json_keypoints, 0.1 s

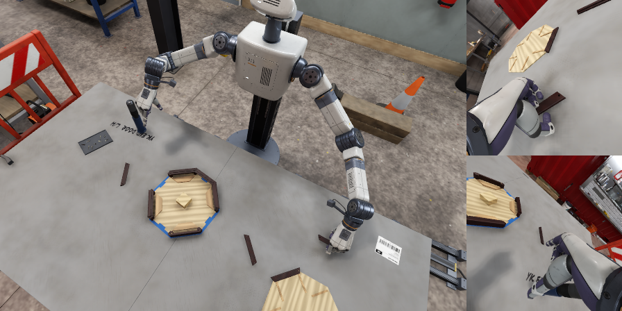R 520 -349 202, 0 0 -100, 100 0 0, 72, tips 15 -12 123, 15 106 124, 6 44 74, -10 40 66, -21 39 60. L 588 603 -2, 0 0 -100, -100 1 0, 19, tips 17 -23 106, 17 -71 107, 6 -43 74, -10 -41 66, -21 -39 60. Base. Camera 1018 304 1048, -49 -22 -84, -48 88 5
{"right": {"points": [519.8, -349.4, 322.2, 474.2, -348.9, 202.0, 566.1, -349.2, 202.3], "thumb": [15.2, -12.3, 123.0], "index": [15.4, 105.6, 123.7], "middle": [6.2, 43.6, 74.5], "ring": [-9.9, 40.2, 66.3], "little": [-21.0, 38.8, 59.8]}, "left": {"points": [587.8, 603.4, 117.8, 568.3, 603.5, -2.2, 607.6, 603.1, -2.2], "thumb": [17.0, -22.6, 106.2], "index": [17.1, -70.6, 107.4], "middle": [6.3, -43.2, 74.4], "ring": [-9.9, -40.5, 66.1], "little": [-21.3, -38.9, 59.6]}, "base": [0.0, 0.0, 0.000]}

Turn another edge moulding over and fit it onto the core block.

{"right": {"points": [519.7, -349.2, 322.2, 474.0, -348.8, 202.1, 566.0, -349.0, 202.3], "thumb": [14.9, -11.9, 123.1], "index": [15.4, 105.7, 124.0], "middle": [5.7, 43.2, 74.7], "ring": [-10.0, 40.0, 66.8], "little": [-20.7, 38.8, 59.6]}, "left": {"points": [587.8, 603.5, 112.8, 568.4, 603.5, -7.2, 607.5, 603.1, -7.2], "index": [17.1, -70.7, 107.4], "middle": [6.4, -43.3, 73.7], "little": [-21.1, -38.9, 59.7]}}
